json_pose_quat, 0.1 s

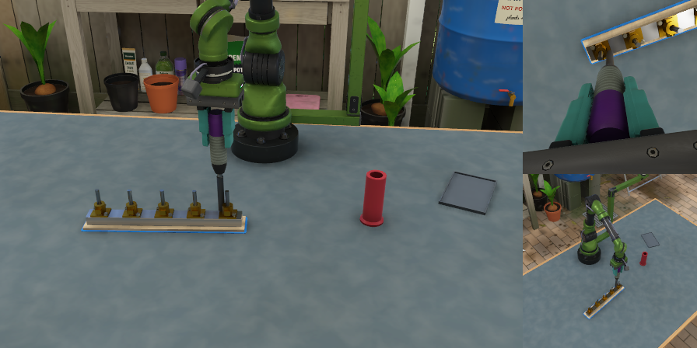R 340 -50 190, -1 0 -100, -8 -100 0, 31. Camera 1293 145 668, -86 -10 -50, -11 99 -1
{"arm": {"position": [0.340, -0.050, 0.190], "rotation": [0.000, -0.999, 0.038, 0.003], "gripper": 0.031}}

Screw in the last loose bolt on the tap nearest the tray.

{"arm": {"position": [0.340, -0.051, 0.187], "rotation": [-0.001, -0.999, 0.038, 0.000], "gripper": 0.000}}
